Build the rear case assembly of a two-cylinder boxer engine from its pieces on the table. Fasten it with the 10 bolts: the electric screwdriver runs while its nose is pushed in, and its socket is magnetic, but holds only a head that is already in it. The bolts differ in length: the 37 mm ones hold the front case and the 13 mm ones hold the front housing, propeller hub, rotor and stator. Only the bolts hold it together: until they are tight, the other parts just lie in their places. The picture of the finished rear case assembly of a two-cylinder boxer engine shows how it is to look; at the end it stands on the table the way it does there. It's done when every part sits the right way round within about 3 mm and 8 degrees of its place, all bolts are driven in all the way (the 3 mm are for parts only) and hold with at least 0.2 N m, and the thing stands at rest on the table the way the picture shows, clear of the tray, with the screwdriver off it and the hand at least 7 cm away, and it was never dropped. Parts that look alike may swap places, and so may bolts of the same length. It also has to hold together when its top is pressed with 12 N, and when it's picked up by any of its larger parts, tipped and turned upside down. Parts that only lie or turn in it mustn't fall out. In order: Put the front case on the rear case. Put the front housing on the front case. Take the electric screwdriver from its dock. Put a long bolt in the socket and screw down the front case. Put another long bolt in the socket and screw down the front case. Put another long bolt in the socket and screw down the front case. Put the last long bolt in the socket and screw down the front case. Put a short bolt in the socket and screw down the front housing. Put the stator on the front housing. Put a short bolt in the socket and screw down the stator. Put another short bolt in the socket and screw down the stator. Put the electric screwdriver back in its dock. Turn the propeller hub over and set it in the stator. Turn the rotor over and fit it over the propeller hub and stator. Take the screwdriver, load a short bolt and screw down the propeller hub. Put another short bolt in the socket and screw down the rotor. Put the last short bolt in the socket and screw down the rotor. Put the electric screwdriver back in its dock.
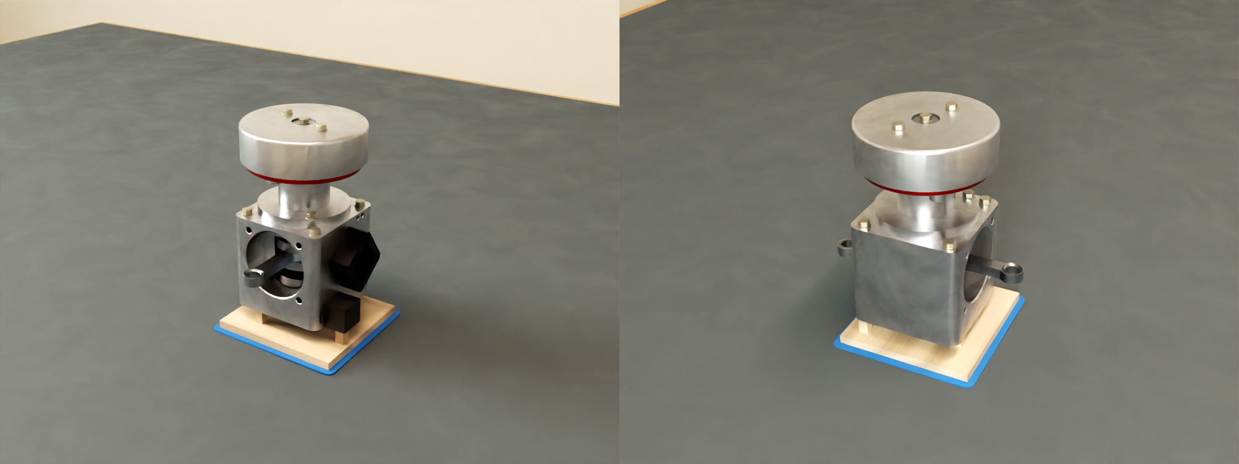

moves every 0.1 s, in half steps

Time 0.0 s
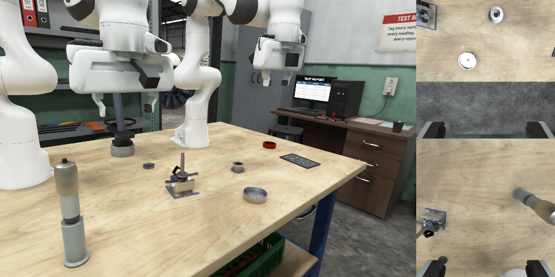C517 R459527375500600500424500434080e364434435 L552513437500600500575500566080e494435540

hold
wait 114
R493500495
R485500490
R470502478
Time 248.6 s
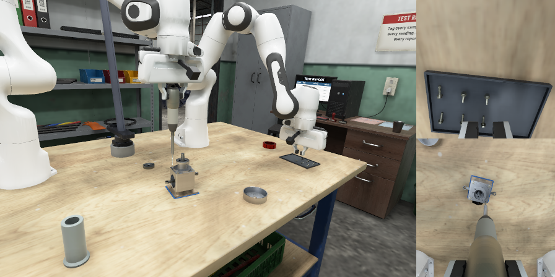C517 R475525429500600500424500435037e363435443 L605590505500600500435500576014e534452529

hold
hold
hold
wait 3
R500502500
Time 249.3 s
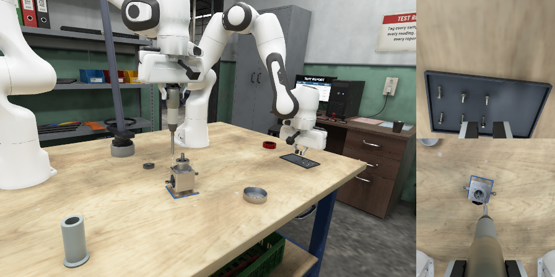C517 R475525429500600500424500435037e363435443 L605590505500600500435500576014e534452529

R500510500
R500516500
hold
hold
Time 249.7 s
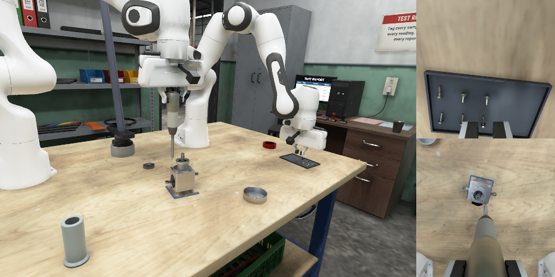C517 R475528429500600500424500435037e364435442 L605590505500600500435500576014e534452529

hold
hold
R500498500
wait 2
R500500500 L500502500500500500496
R500506500 L500508500
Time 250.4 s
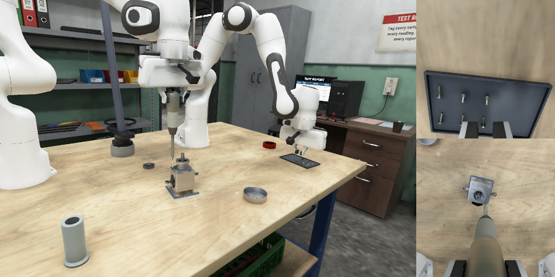C517 R475528429500600500424500435037e364435442 L605590505500600500435500576014e534452529

R501514502 L499516503500502500500
R501522502 L499526503
R498522501 L501528502500502500500
R497518499 L502526499
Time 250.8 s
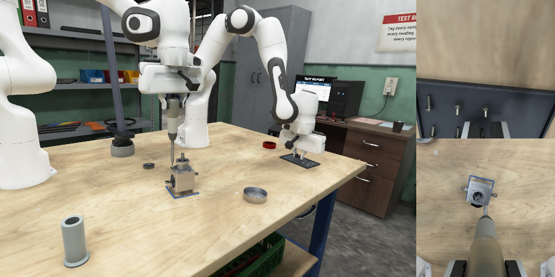C517 R475533429500600500424500435037e365435440 L605595505500600500436500577010e537455528

R500512500 L503518501
R500510500 L498514501
R502506499 L500508500
R502506499
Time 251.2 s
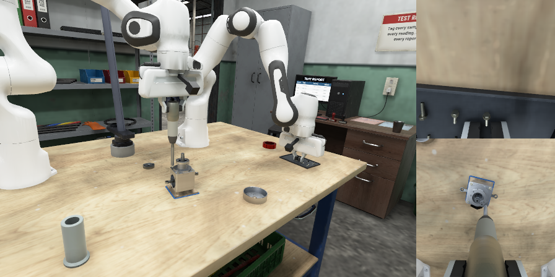C517 R475535429500600500424500435037e366435439 L605598505500600500436500577010e539457527

R500506500 L498502501
R498508501
R498510501
R500510500
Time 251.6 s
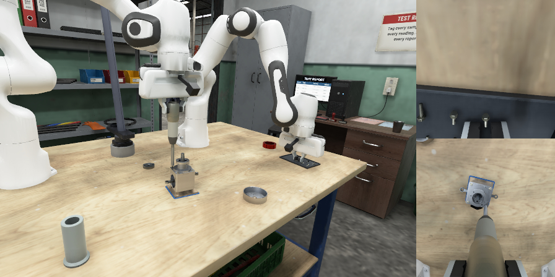C517 R475536429500600500424500435037e367435439 L605598505500600500436500577010e539457527

R499512498
hold
R497510499
R498510501
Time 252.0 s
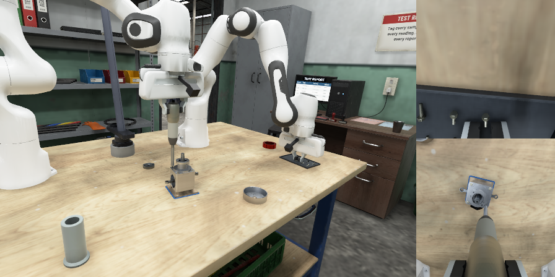C517 R475536429500600501424500435037e367435439 L605598505500600500436500577010e539457527

R498510501
hold
hold
hold
